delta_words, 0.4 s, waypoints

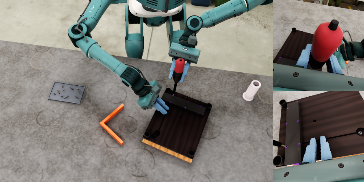R 120 1004 554, 66 68 -30, -41 0 -91, 11. L 155 853 609, -30 50 -81, -93 1 36, 34. Base. Camera 1830, 0 84 54, 100 0 0

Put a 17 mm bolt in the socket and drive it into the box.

R left 1 down 7 away 1 tipleft 1 L down 6 near 1 close 25 B500500500
